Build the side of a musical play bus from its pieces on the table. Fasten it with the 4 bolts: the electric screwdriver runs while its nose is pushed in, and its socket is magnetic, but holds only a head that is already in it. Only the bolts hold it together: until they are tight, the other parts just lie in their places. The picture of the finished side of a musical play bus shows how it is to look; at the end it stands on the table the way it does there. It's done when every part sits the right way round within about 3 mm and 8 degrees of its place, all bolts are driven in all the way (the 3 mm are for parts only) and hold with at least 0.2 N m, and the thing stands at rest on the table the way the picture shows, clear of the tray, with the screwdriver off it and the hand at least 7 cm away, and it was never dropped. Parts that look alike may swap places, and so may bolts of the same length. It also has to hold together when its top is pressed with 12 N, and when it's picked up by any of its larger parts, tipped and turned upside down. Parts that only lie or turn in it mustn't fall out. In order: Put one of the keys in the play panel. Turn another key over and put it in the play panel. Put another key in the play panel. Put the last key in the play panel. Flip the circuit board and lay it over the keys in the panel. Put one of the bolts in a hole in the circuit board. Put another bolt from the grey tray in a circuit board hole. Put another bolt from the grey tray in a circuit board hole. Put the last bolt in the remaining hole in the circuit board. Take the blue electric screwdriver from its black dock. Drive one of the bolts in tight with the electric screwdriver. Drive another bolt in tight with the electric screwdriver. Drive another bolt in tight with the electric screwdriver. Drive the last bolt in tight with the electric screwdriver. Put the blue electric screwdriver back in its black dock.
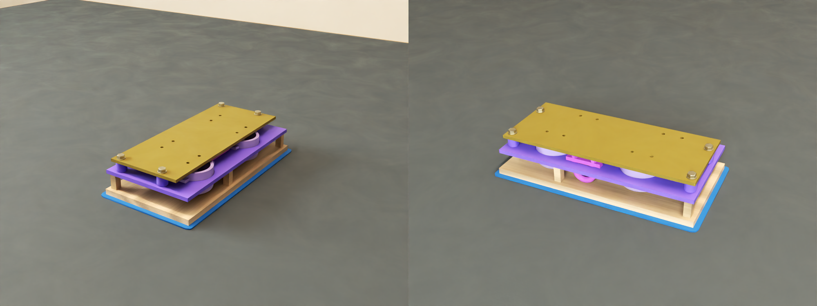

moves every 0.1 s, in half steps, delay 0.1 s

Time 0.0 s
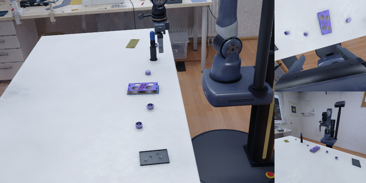C531 R516661613500600500501500600110e596580629

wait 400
B500496500
B500486500
B500471500
R501500506 B500457500
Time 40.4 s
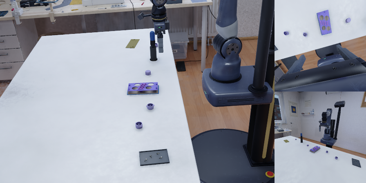C531 R516661615500600500501500600110e596580632

B501447500
B501442499
B500443499
B500449500
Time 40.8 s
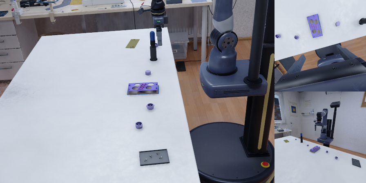C531 R516661638500600500501500600110e596580653

B500457500
B501470500
B501485500
hold
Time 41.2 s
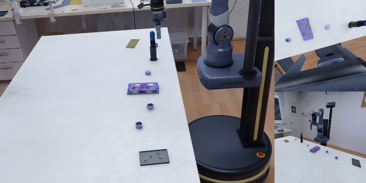C531 R516661657500600500501500600110e596580672

hold
hold
hold
hold
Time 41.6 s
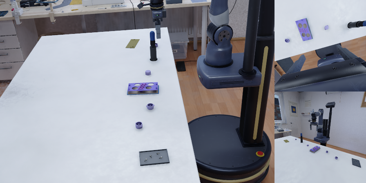C531 R516661657500600500501500600110e596580673

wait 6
R500502500500500500460
R498508491500500500460
R495518478500498500460
R491530461500496500500
R488542446500496500500
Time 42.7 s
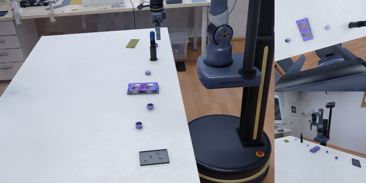C531 R515663655500600500501500600110e594580673

R485554433500496500460
R484562428498494500460
R485564424498494501460
R484562422498494501462
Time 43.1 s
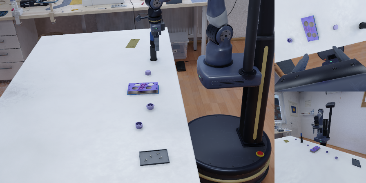C531 R512674641501600501497499600080e584582668

R484560420498494500500
R482558420500494500500
R479560417500494502500
R478560419498494501500
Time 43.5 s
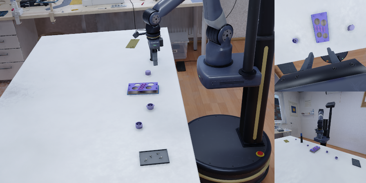C531 R508688623501600501492499600044e571586658

R480562421498494501500
R482562422498494500500
R480564419498494500500
R480562421498494501500
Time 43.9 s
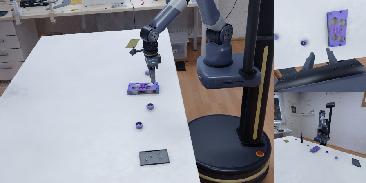C531 R503702605501600501488499599042e559594645

R482556428498494501500
R485544441
R491528461500498502500
R493518478
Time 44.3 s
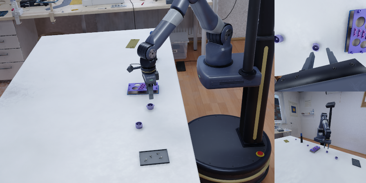C531 R500713591501600500484500599042e551605633

R498508491498498500500
hold
hold
hold
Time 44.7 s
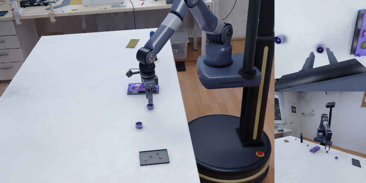C531 R499717587501600500483500599042e550608631

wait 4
R500498500
hold
hold
R501498502
R501502502
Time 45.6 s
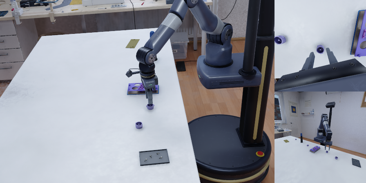C531 R498717586501600500483500599042e550608631

R504512501
R504522501500502500500
R504526501
R503526503
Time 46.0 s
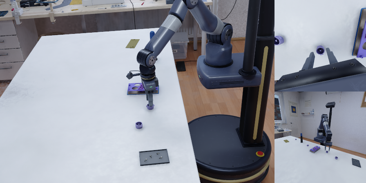C531 R499720586501600500484500599042e549609630

R501518502
R501508502
hold
hold
